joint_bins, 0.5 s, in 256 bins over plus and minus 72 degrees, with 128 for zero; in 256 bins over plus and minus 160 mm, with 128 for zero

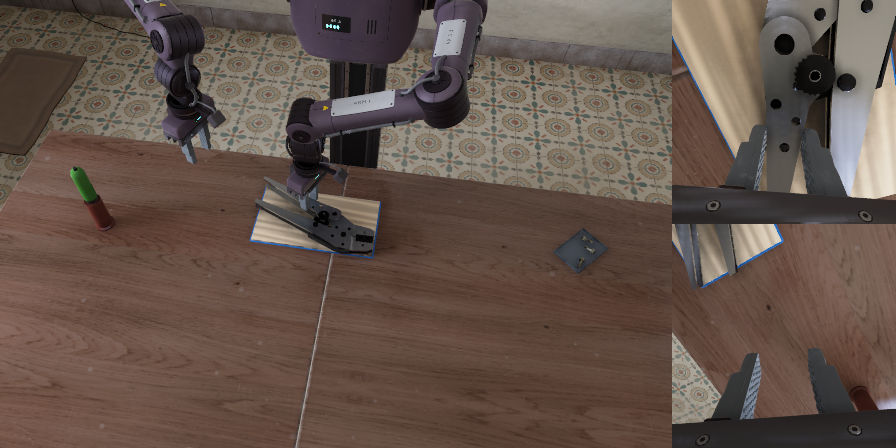R joints 126 62 -122 117 -83 15 74, 421 -294 259, 0 0 -100, 92 -39 0, 38. L joints 82 -1 -110 91 -70 -8 66, 360 -67 52, 0 0 -100, 91 -42 0, 28. Torso joints 745. Base. Camera 1210 116 1170, -57 -8 -81, -15 99 1

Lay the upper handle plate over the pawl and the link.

128 128 128 128 128 128 128 88 127 128 127 127 129 127 127 1 128 128 128 128
